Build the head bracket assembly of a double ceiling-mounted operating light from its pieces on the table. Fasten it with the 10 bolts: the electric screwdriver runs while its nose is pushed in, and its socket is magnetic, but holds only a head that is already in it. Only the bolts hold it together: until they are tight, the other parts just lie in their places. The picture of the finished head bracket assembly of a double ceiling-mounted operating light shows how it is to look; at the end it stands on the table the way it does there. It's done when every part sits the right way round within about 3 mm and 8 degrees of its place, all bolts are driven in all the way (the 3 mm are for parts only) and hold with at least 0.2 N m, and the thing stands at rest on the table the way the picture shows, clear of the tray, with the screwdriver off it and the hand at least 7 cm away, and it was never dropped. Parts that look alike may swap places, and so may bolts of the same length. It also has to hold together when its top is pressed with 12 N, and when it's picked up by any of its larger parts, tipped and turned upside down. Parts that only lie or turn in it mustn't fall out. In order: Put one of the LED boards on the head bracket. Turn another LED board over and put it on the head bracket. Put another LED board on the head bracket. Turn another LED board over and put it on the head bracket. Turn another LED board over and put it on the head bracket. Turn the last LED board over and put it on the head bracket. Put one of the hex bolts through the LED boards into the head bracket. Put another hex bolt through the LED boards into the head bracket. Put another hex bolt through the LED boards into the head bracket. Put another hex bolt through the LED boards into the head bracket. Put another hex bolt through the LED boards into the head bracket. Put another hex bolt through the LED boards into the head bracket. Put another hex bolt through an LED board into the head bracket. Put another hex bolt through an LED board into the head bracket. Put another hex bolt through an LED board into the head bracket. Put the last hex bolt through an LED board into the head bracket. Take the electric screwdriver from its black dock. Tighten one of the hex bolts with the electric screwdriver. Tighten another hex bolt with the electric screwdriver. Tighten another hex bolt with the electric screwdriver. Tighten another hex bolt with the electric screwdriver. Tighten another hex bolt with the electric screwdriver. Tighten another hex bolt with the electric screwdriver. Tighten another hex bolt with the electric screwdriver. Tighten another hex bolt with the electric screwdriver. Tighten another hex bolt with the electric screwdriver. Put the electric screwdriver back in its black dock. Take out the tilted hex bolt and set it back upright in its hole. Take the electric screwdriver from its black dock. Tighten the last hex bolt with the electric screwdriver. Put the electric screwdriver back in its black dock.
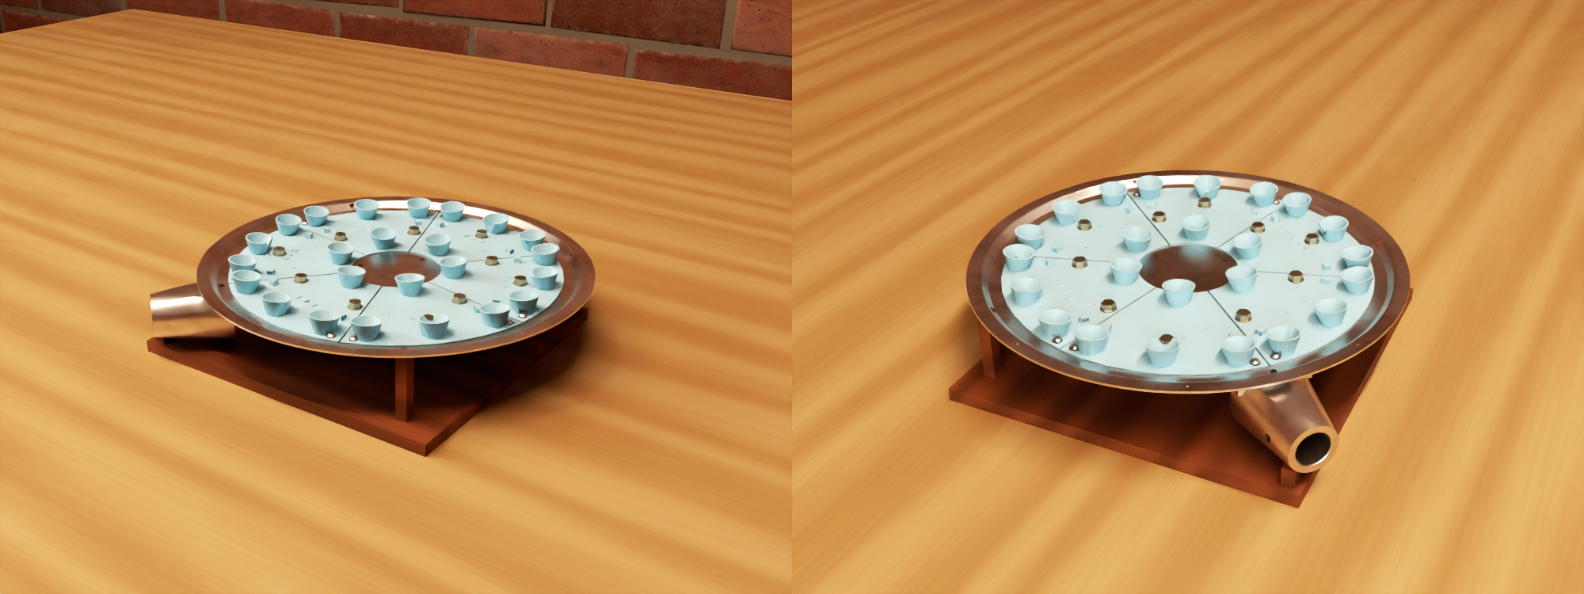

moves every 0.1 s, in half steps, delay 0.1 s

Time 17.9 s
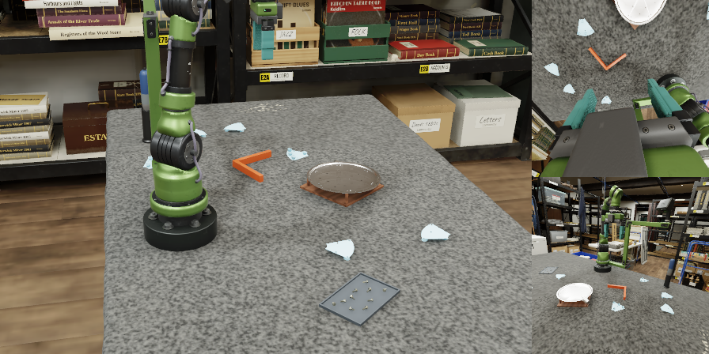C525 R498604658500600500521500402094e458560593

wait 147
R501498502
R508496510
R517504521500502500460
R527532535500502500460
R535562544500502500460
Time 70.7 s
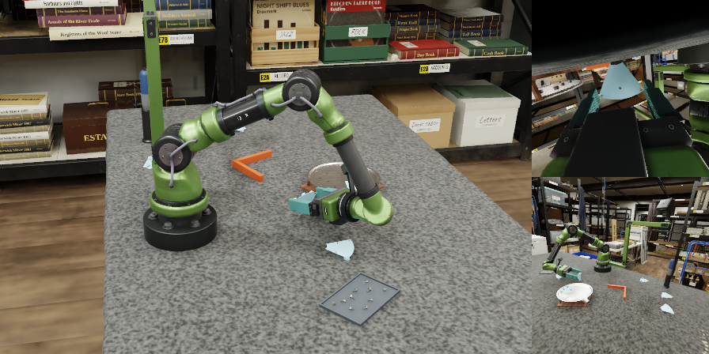C525 R524679601435524573425500433081e518600571

R507508491489500489500
R509504490480498482500
R508504488474500478500
R510506487471500475500
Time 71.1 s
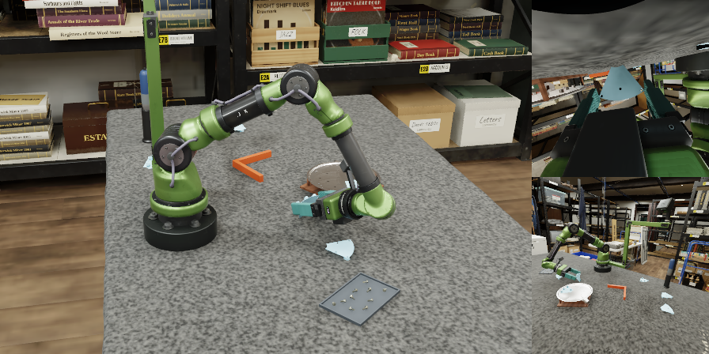C525 R526680600438538569426501433081e517598573

R510508487470500473500
R511510489470500473500
R509510490471500475500
R510510492471500475500
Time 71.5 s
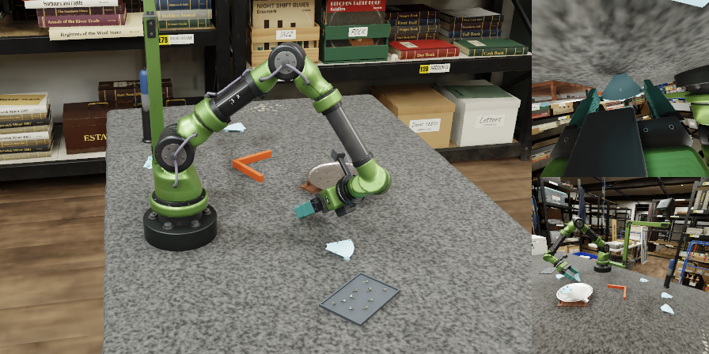C525 R528682597448563558426500433082e511588581

R510512492470500473500
R508512493470500473500
R506512493471500475500
R507512491471500475500
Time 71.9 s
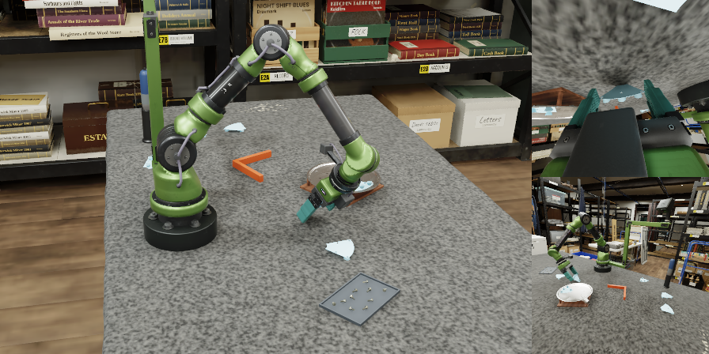C525 R530684595463583542426500433081e503580588

R507514491470500473500
R506514493470498473500
R505512496470498473500
R505512496471500475500
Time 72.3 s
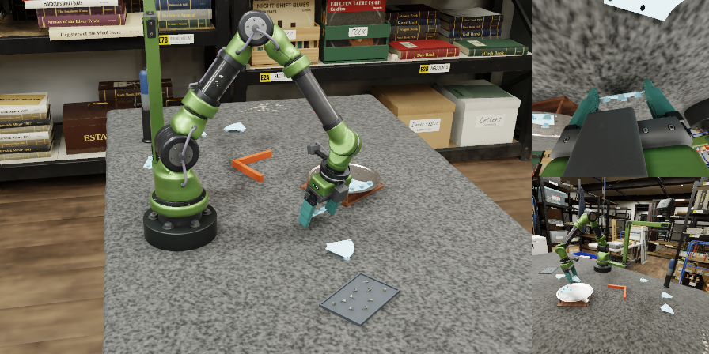C525 R531687594480596521426500433081e494574594

R503514497473500474500
R503512497477500479500
R501510497483500485513
R502508499490500491500
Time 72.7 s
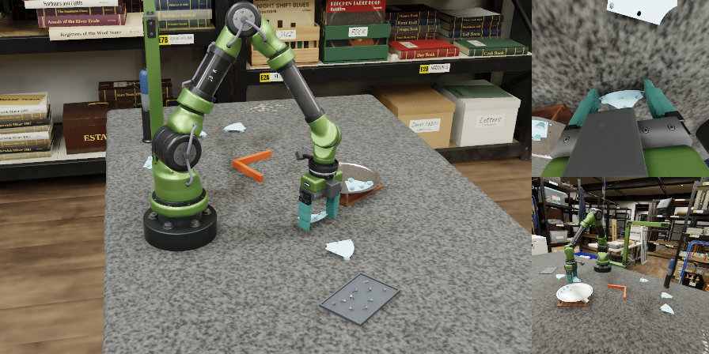C525 R532690593497600503426500433081e487571600

hold
hold
hold
hold
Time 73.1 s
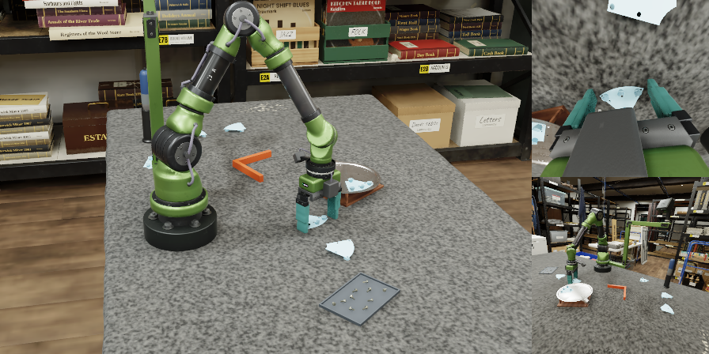C525 R532691593500600500426500433094e486571602

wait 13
R500496500
R500488500
R498480501500496500460
R497480503500484500460
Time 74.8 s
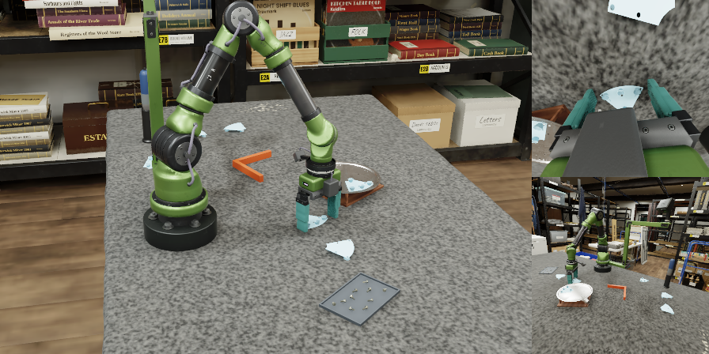C525 R532690593500600500426500433094e485570602

R495486504500470500460
R492492507500454500460
R491494510500440500460
R491496514500434500465
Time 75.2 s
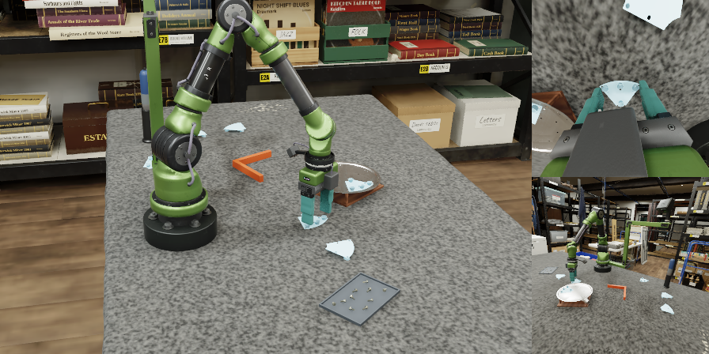C525 R531686594500600500442500419059e482568600

R489498515500434500500
R488498513500434500500
R490498513500434500500
R490500513500434500500
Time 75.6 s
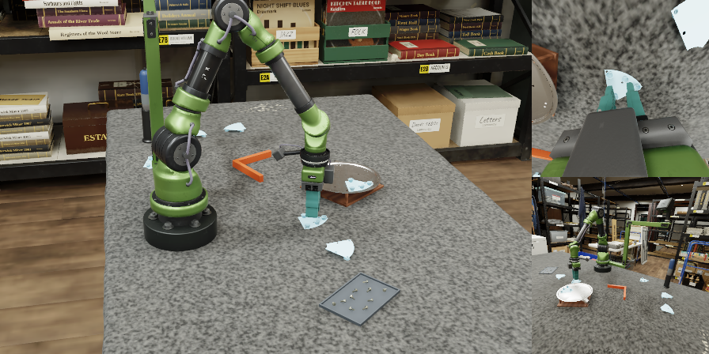C525 R528686597500600500488500401024e480567597

R490500513500434500500
R490502513500434500500
R490504513500436500500
R491504510500444500500
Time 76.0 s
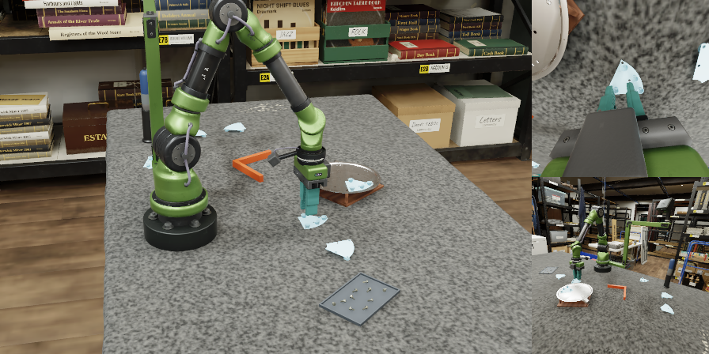C525 R526686600500600500538500407024e480566595

R493506509500454500500
R496512506500472500500
R497516503500486500500
R498518501
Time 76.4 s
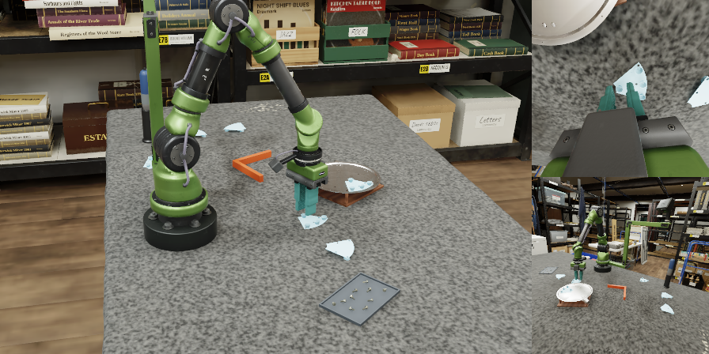C525 R525687601500600500567500425024e480566594

R500514500
R502508499
hold
R500500500
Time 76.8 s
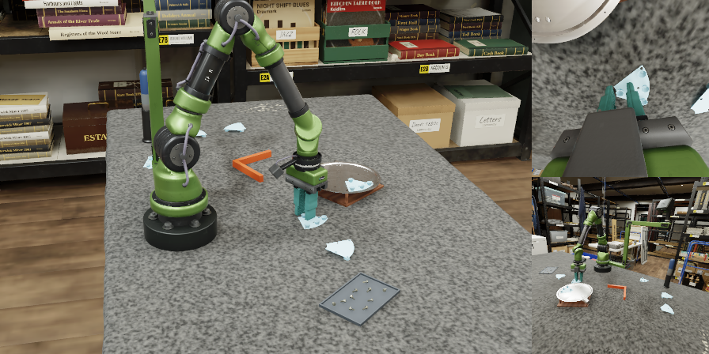C525 R525690602500600500568500427024e483567594

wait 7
R500500500500500500487
hold
hold
hold
hold
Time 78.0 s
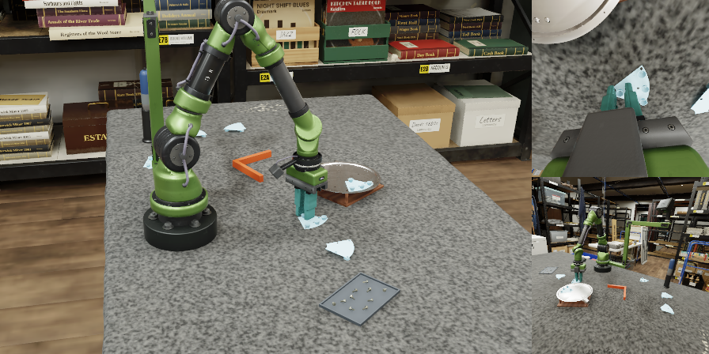C525 R525690602500600500568500427013e483567594

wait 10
R500492500
R500480500
R504462505500494500500
R508448510500486500500
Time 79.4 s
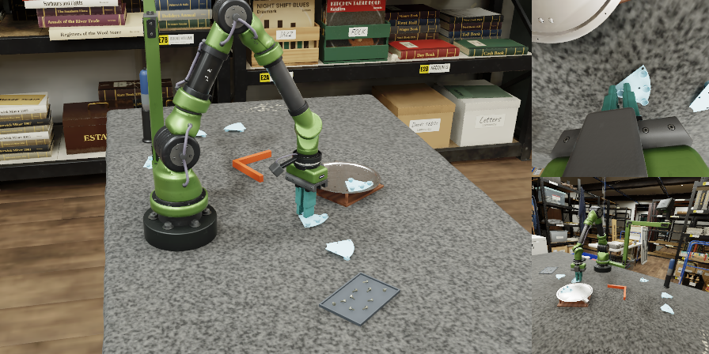C525 R525688602500600500568500427013e481567594

R516442524498470501500
R527442541498452501500
R533450549500440500500
R533462551500436500500
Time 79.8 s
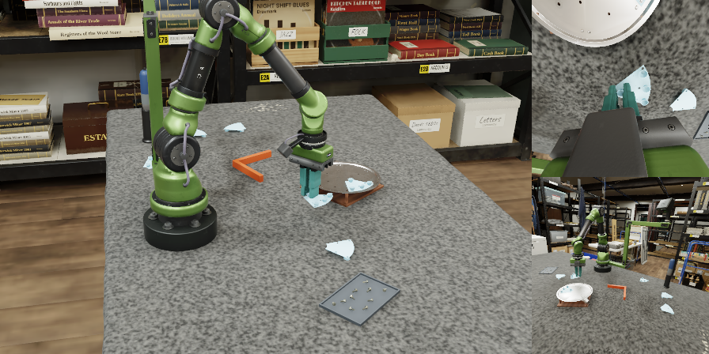C525 R528676607500600499583499444013e475564592

R533474551500436500500e516508518
R531482552500438500500
R532486554500438500500
R535486555500436500500
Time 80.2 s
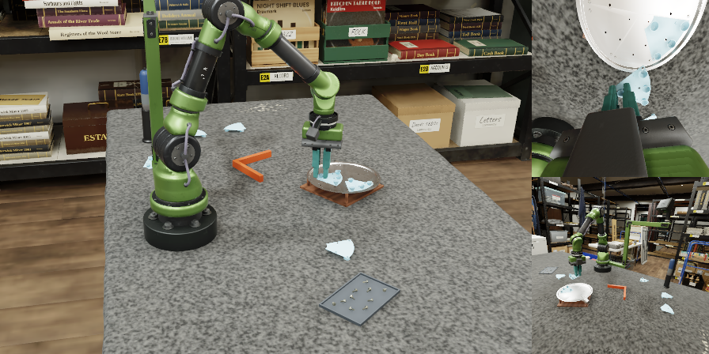C525 R535670618500600499599500488013e478565595

R538488552500436500500
R539492549500436500500
R537496550500436500500
R533496551502438499500
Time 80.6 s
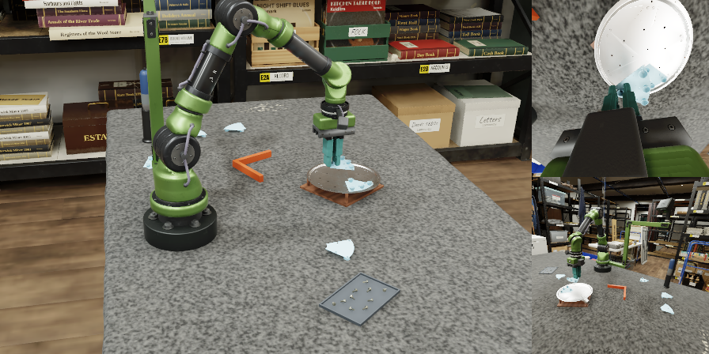C525 R543667629500600499593500536013e485569599

R534502553502438499500
R536510552500436500500
R532528548500442500500
R527546541500450500500
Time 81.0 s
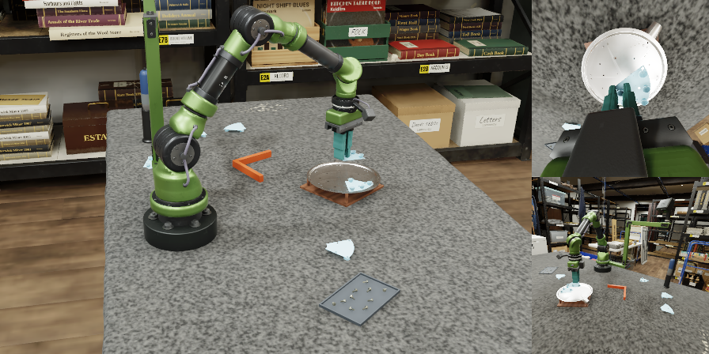C525 R551668641500600500566500575013e493575602

R519550527502466499500
R509540512502484499500
R501524504
hold
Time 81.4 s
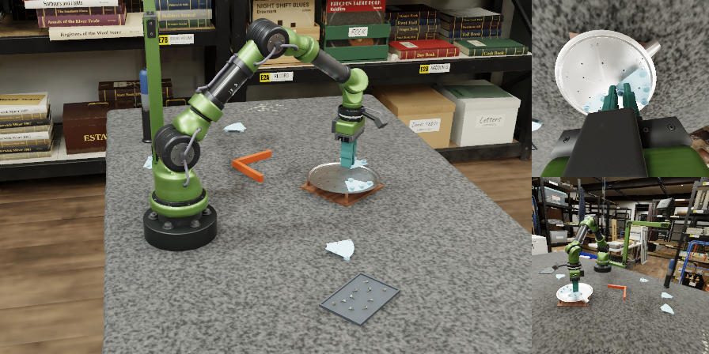C525 R555677647500600500544500590013e501582606

hold
hold
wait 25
R500502500
R500506500
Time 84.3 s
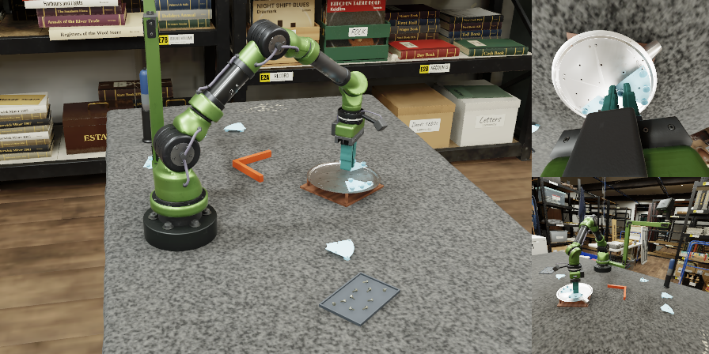C525 R555678647500600500544500590013e501583606

R499510498
R499512498
R500510500
hold
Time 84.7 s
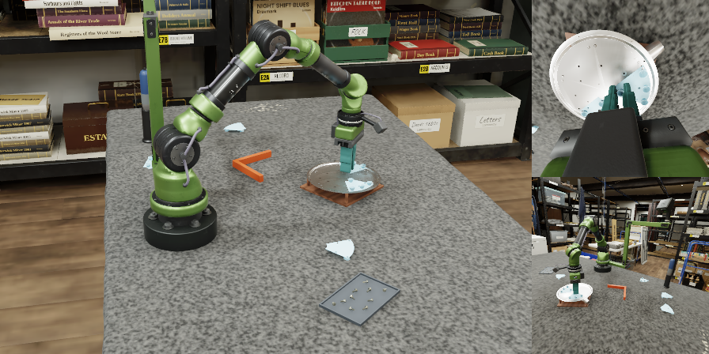C525 R555680647500600500544500590013e502583606

hold
R500500500
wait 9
R501502502
R501504502
hold
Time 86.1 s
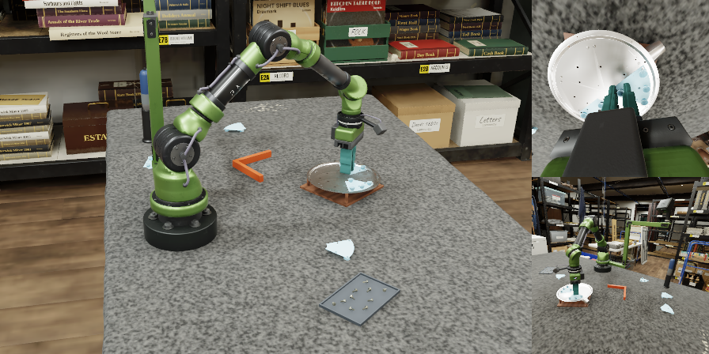C525 R555681647500600500544500590013e502584606

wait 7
R498500501
hold
hold
hold
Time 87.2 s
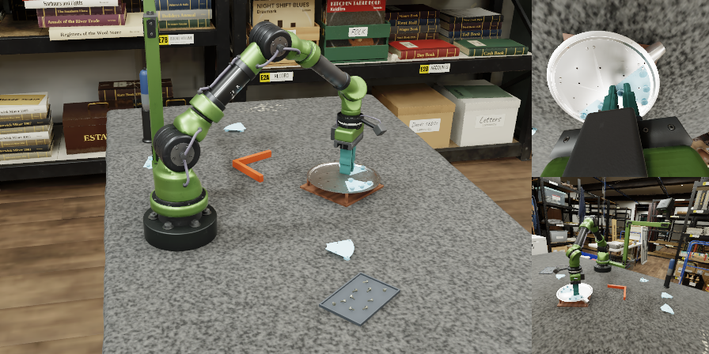C525 R555681647500600500544500590013e502584606

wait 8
R500500500500500500506
hold
hold
hold
hold
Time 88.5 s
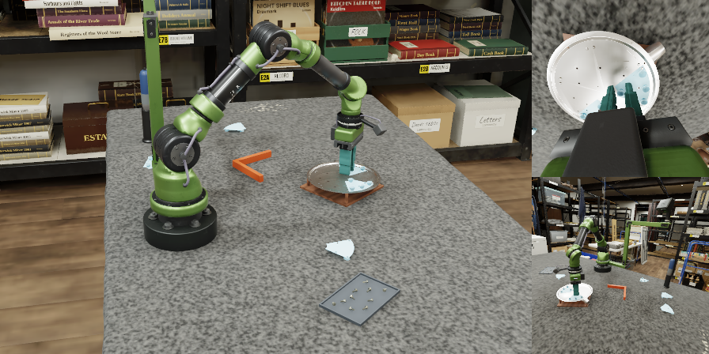C525 R555681647500600500544500590019e502584606

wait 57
R500494500
R500484500
R496470506
R486458514
R469454530500500500504
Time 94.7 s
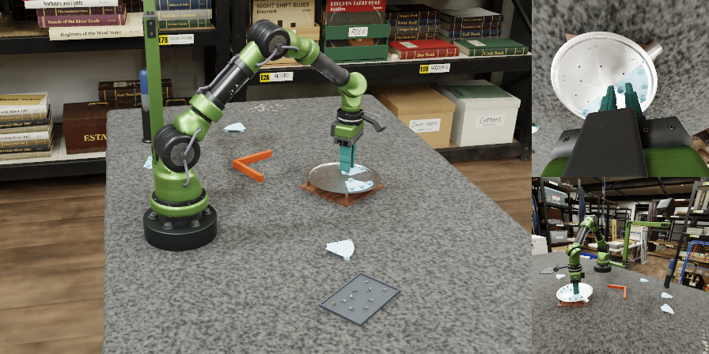C525 R554678648500600500544500590019e501582606

R447456547498502501500
R433464559
R426474564500502500500
R422482563
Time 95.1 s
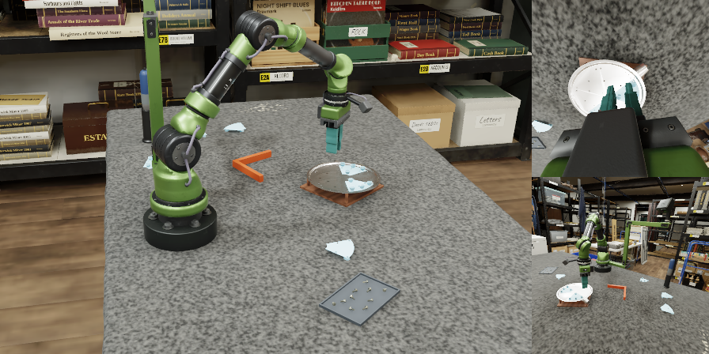C525 R544669657500600499545500589019e494578608

R419490562500502500500
R415494557500504500500
R409496553
R407494552501502502500
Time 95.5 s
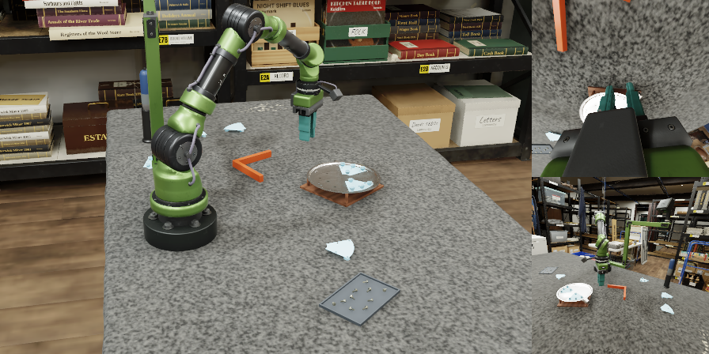C525 R527666670501600500547500588023e486575613

R407496548501502502500
R407498541500502500500
R404500534500502500500
R402502530500502500500
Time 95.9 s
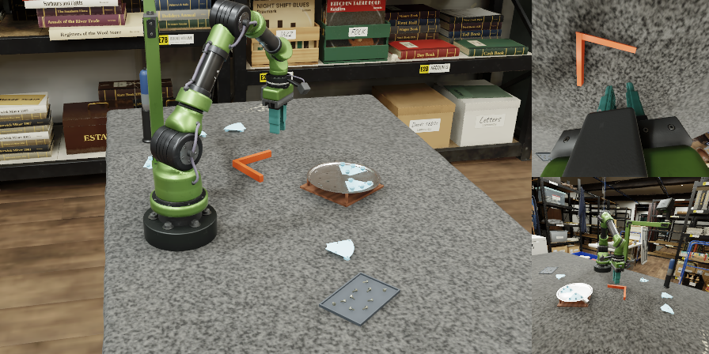C525 R506665680500600500548500588023e479573616

R399504527500504500500
R397504523
R399504521501502502500
R400504518501502502500
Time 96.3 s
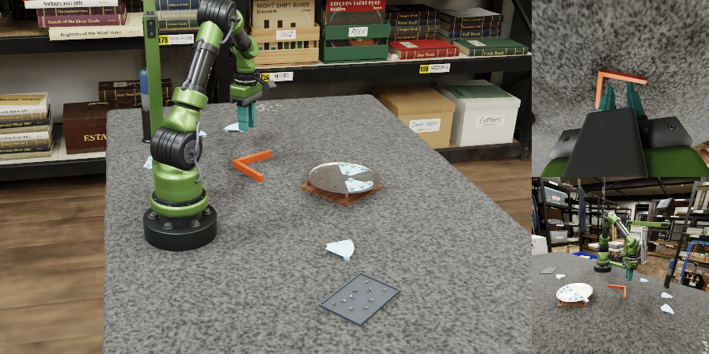C525 R484666686501600500550500586023e471572619

R399504510500502500500
R398506504500502500500e481500507
R397506502e495504509
R396508498500504500500e499508513
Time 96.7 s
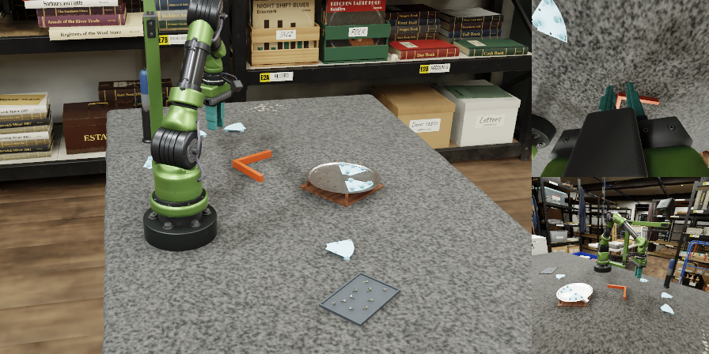C525 R462667689501600500552500586023e465571621

R394510493e498510518
R397512489501502502500e501514519
R402514485501502502500e503516523
R406516479500504500500e502520527
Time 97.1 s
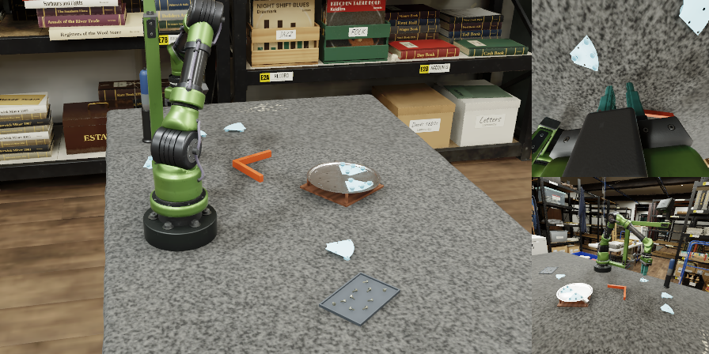C525 R439669688501600500553500585023e465574625

R408522474e503526533
R414532474e503532540
R425544474501502502500e503542546
R442548478e505544545
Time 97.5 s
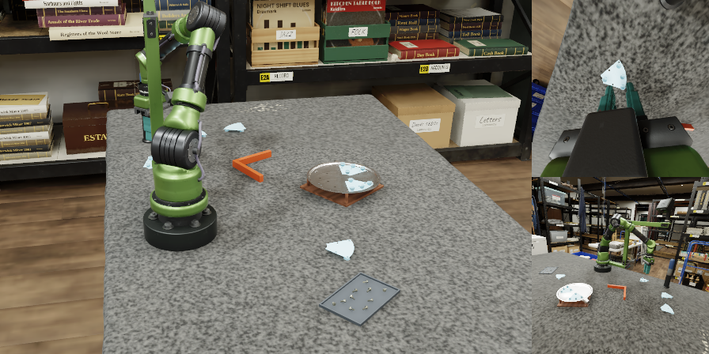C525 R419674683501600500555499584023e465579632

R467542487e508540538
R485530495
R496514500
R500504500
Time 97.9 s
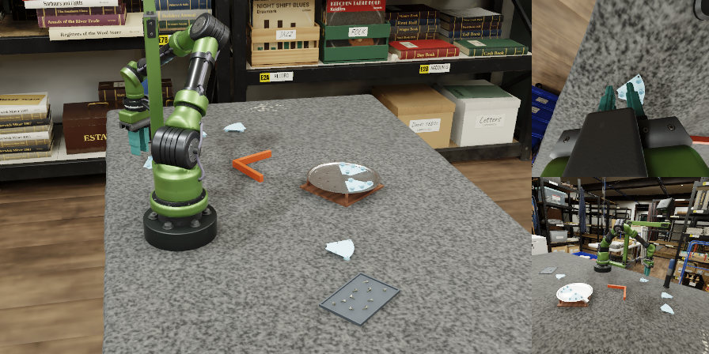C525 R411683680501600500555499583023e466587640

hold
hold
hold
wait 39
R504502499
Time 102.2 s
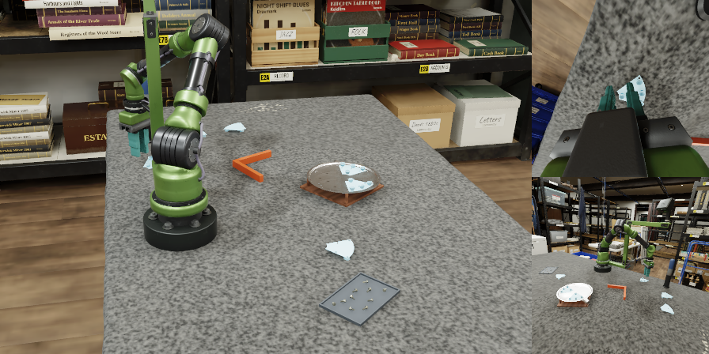C525 R411683680500600500555500583023e466587640

R512508491
R522516485500502500500
R529520480
R527522481
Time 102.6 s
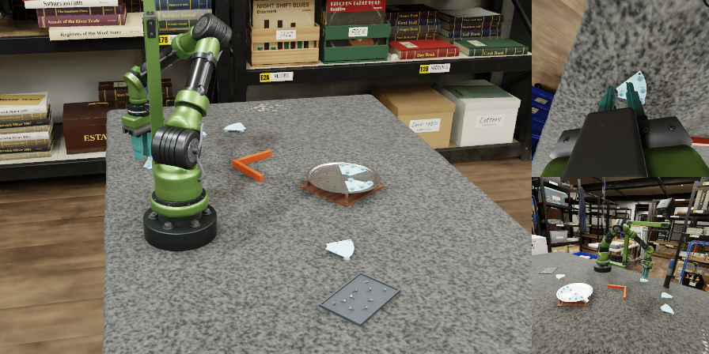C525 R414686677500600500556500583023e468587639

R515518488
R505514496
R500512500
R500510500
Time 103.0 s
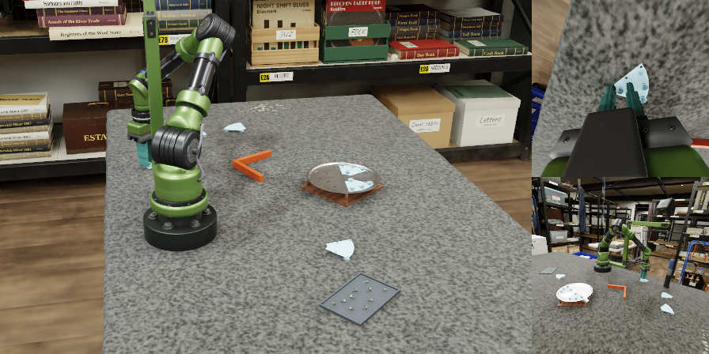C525 R417689675500600500556499583023e470587639

R500506500
hold
hold
hold
Re480484493
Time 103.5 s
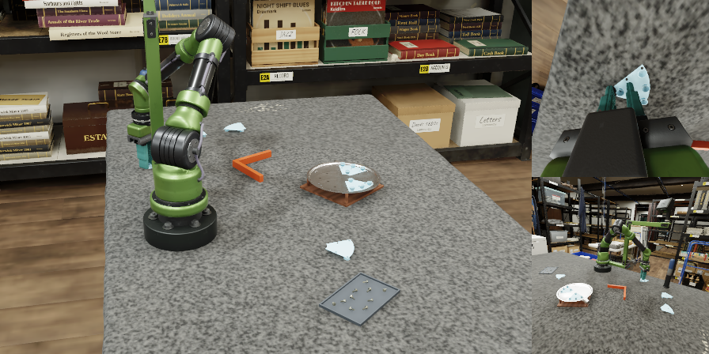C525 R417691675500600500556500583023e469588639

hold
hold
hold
hold
hold
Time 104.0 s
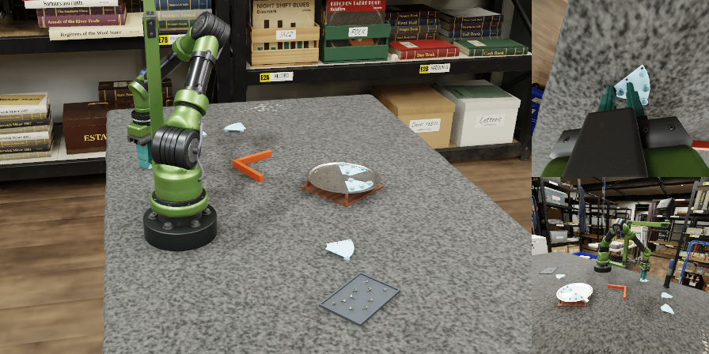C525 R417691675500600500556500583023e467586638

R500500500500500500488
hold
hold
hold
hold
hold
hold
R500500500500500500497
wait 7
R500492500
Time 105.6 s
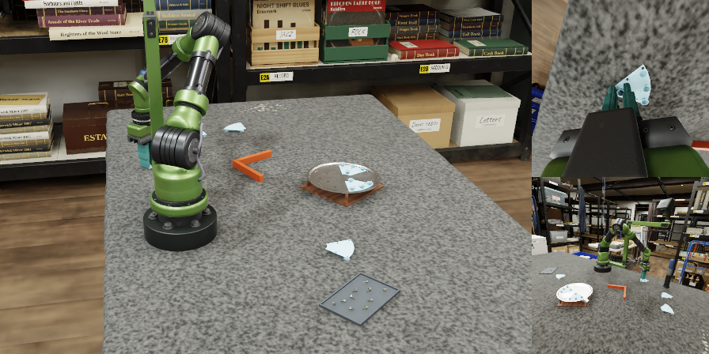C525 R417691675500600500556500583013e467586638

R500480500
R510462504500502500500
R524448512500506500500
R546448518500510500500
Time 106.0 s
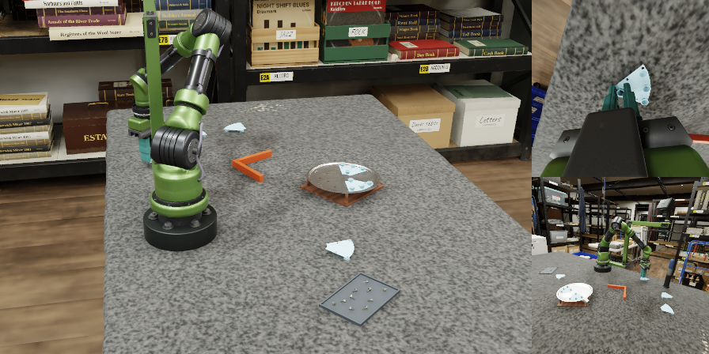C525 R419685676500600500557500582013e468584636

R572456523500514500500
R588464525500516500500
R593468528500518500500
R596474524497518499500
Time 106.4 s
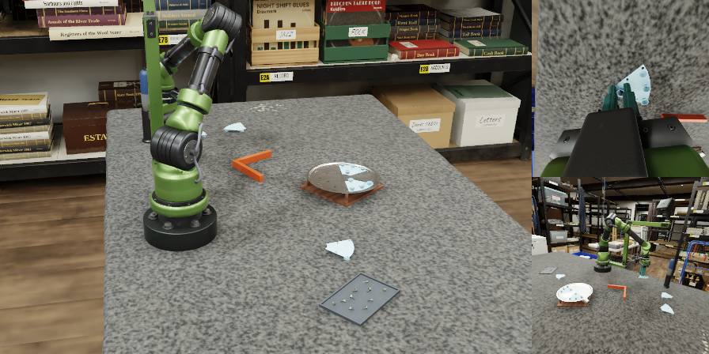C525 R434675681500600501566500576013e474579628

R600478518499518498500e536498473
R599482512500518500500
R600486508500518500500
R601488505500518500500
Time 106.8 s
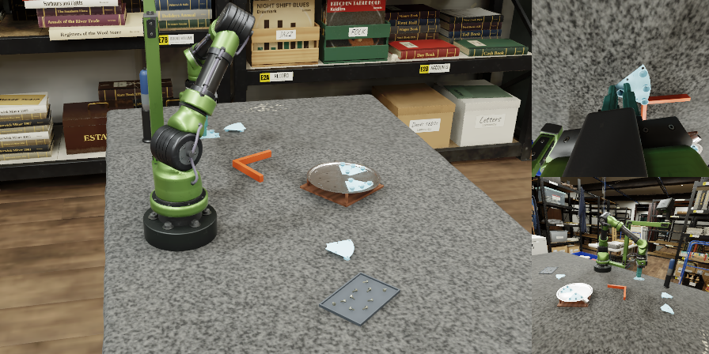C525 R456671684500600500575500566013e482578621

R603490500499516498500
R601492494499516498500
R599496489500518500500
R601498484500518500500
